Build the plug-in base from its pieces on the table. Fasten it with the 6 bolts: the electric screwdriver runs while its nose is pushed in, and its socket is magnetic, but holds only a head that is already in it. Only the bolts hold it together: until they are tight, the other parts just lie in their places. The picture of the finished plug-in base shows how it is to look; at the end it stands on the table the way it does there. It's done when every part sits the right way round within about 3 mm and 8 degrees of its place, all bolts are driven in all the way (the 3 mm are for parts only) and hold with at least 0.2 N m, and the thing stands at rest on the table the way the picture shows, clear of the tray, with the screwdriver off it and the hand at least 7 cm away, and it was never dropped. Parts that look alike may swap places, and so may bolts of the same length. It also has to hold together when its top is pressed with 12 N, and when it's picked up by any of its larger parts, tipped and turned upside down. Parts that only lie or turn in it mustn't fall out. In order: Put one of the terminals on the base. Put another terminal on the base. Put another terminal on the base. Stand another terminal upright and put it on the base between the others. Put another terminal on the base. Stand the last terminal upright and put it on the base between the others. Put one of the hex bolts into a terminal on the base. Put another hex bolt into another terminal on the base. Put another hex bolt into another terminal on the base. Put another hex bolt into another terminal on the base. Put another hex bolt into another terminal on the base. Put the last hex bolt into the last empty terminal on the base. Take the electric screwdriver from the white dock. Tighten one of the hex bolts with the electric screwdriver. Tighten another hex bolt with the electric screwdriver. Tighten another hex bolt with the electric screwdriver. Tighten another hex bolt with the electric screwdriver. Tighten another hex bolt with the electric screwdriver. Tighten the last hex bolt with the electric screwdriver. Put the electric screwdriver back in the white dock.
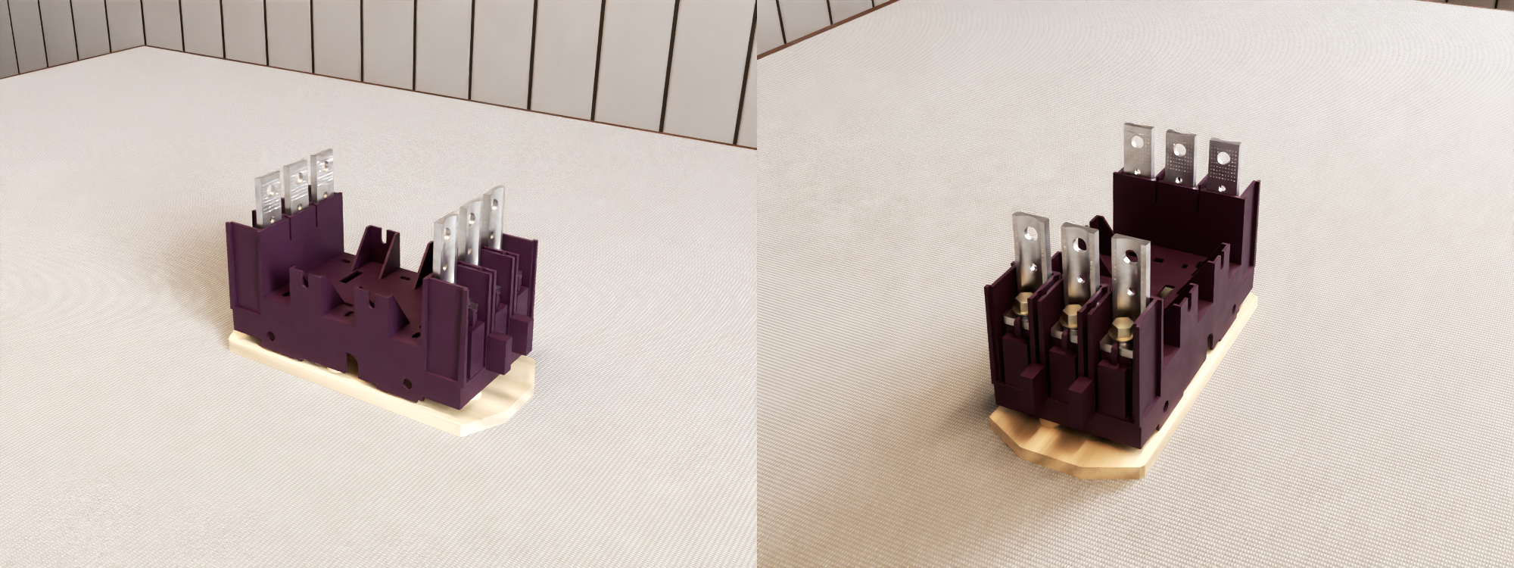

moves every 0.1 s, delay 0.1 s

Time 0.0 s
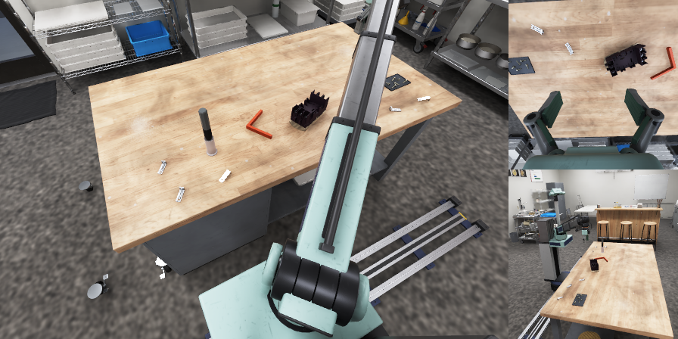C555 R607605476500600500410500456096e599556454

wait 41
R500498500
R500492500
R500484500
R500476500
R500469500e500469500
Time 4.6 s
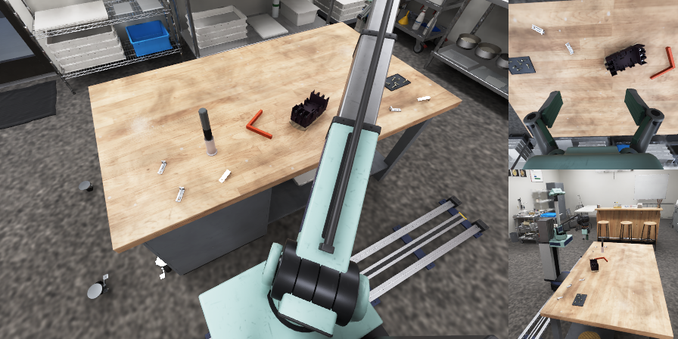C555 R607602476500600500410500456096e599554454

R500464500e500463500
R500460500e500458499
R500460500e500457499
R500460500e500457499
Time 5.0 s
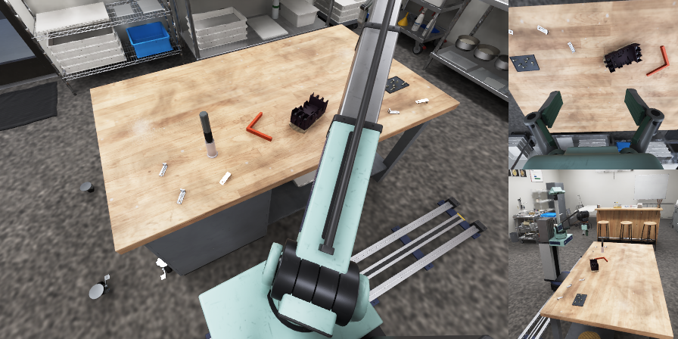C555 R604591477500600500410500456096e596541455

R500462500e500458499
R500466500e500462499
R500473500e500468499
R500480500e500475499
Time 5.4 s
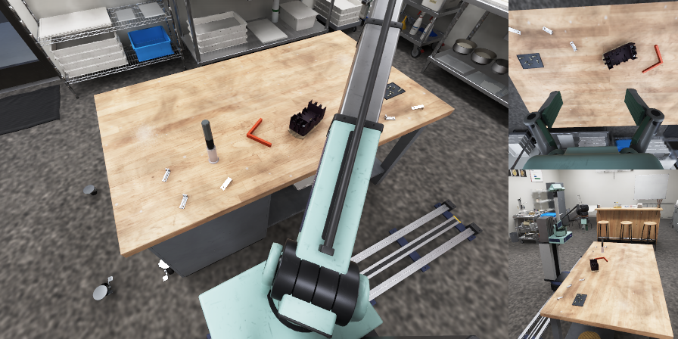C555 R605587478500600500410500456096e597539456

R500488500e500484499
hold
hold
hold
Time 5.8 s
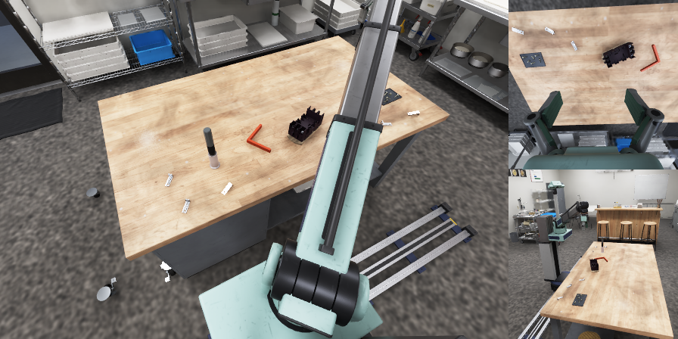C555 R605596473500600500410500456096e597548451

hold
hold
hold
hold
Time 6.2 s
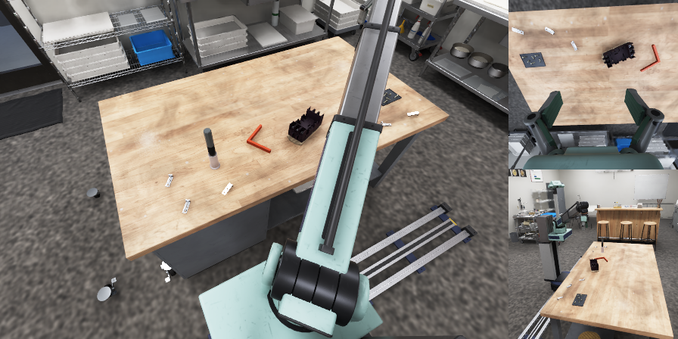C555 R605597473500600500410500456096e597549451

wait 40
R499501500
R497502499500499500500
R491506494499496499500
R483511488498493499500
R473518481497489498500
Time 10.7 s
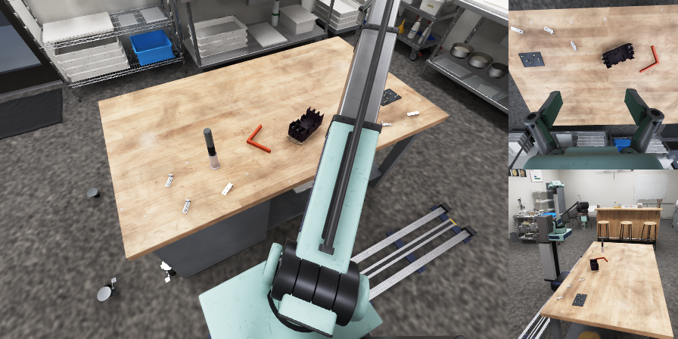C555 R602599471501600499412500453096e594550449

R464524476496486497500
R457528472495483496500
R453530469494482496496
R452532468494481496500
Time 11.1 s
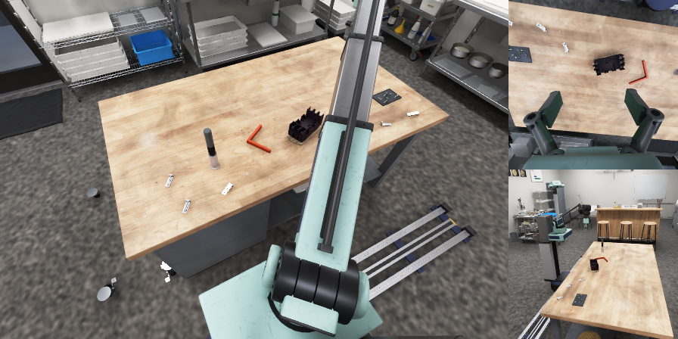C555 R591606463505600495420501440096e583557444

R451533467494481495492
R451533467495481495500
R451532466495481494494
R451532466495481494500
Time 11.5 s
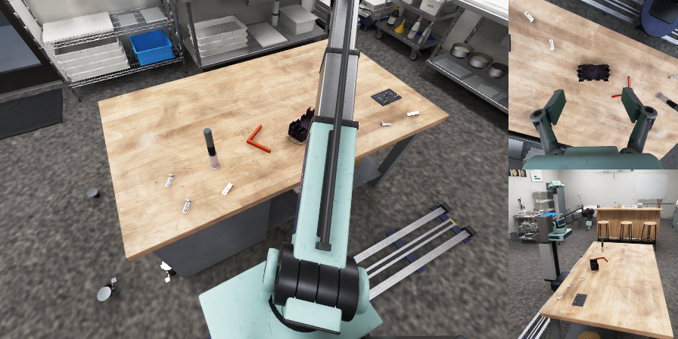C555 R574618452512599490436500423083e564568435

R451532467495481493496
R451532467496481493500
R451532466496481493494
R451532466497481493500
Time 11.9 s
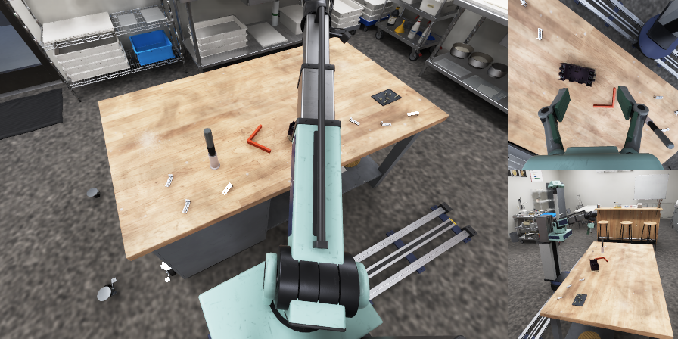C555 R557629441523597489456500410071e544579424

R450531467497481493495
R450531467498481493500
R450531467498481493495
R451532466499481492500
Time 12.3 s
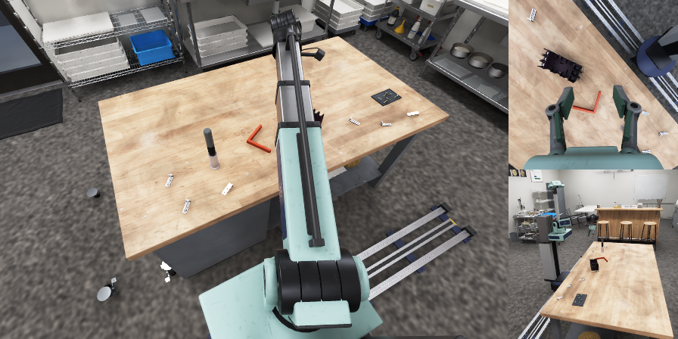C555 R537641428535593493480500402058e519593407

R452532466499481492494
R452532466499481492500
R451532467500481492495
R450531466500481492500
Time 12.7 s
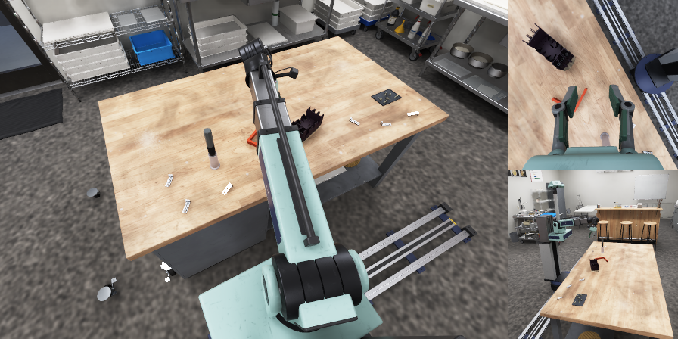C555 R523651417544590500500500400047e505602395

R450531466501481492494
R451532466501481492500
R452533465502481492494
R452533465503481492500
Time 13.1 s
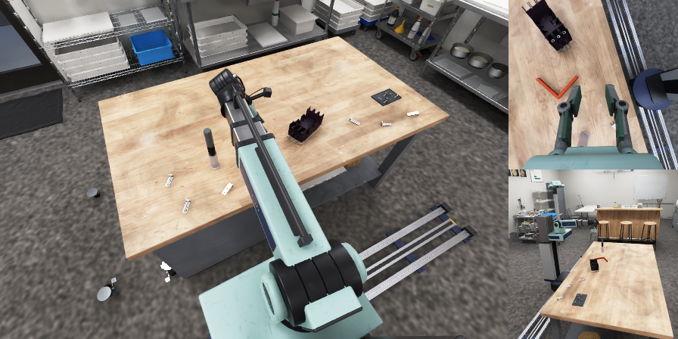C555 R503663404553584514526500403033e483617373

R452533464503481492500
R452533464503481493500
R452533465504481493500
R453532465504481493500
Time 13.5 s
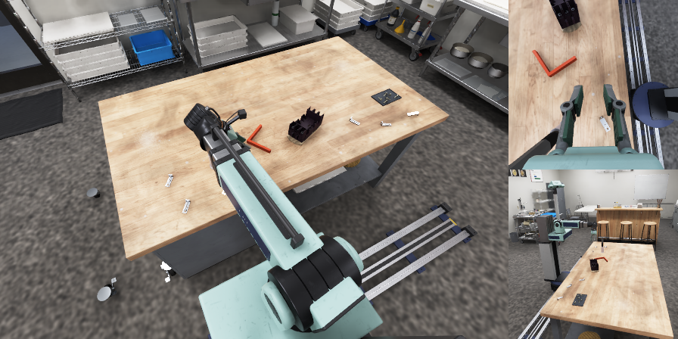C555 R489673394556578528545500411033e472626359

R453532465505481493500
R453532465505481493500
R453532465505481494500
R453532465506481494500
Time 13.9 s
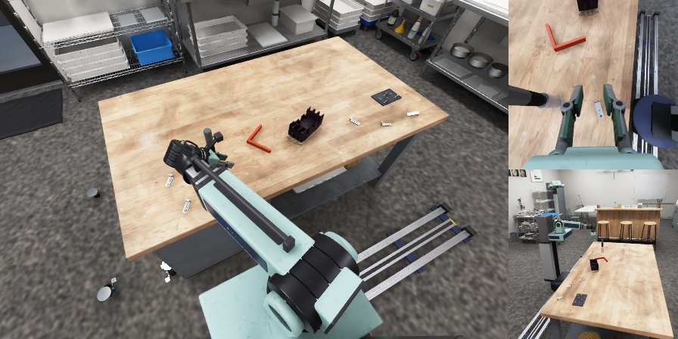C555 R470686380554570547566500425033e457642336

R453533465506481494500
R453533466507480495500
R453534466507480495500
R453533466507481496500
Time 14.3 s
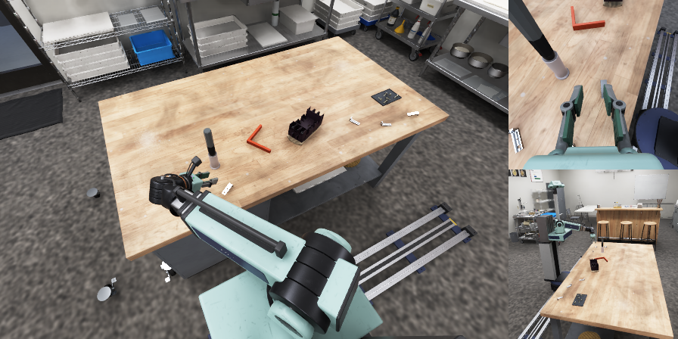C555 R456696370547562563580500440033e450651323

R453533465508481496500
R454532466508482496500
R457531468508482496500
R464527473507485497500
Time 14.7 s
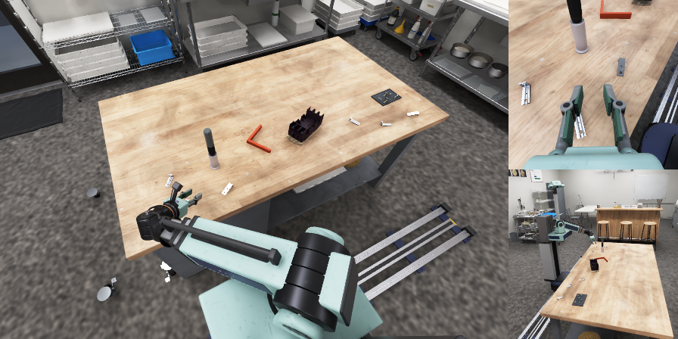C555 R440707358534553578592500460033e442665306

R472523479505488498500
R482516486503492499500
R490511492
R496506497
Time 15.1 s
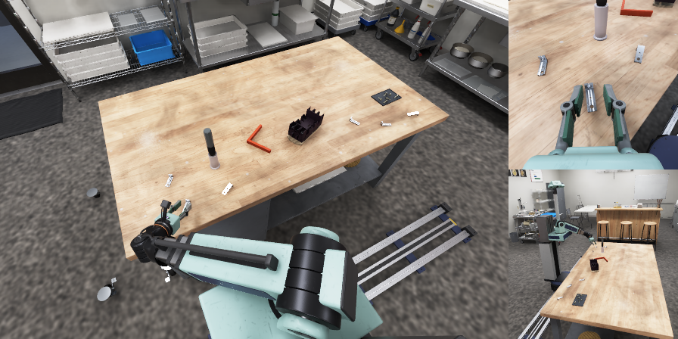C555 R430715351524547585596500473033e437676295

hold
hold
R500500500
hold
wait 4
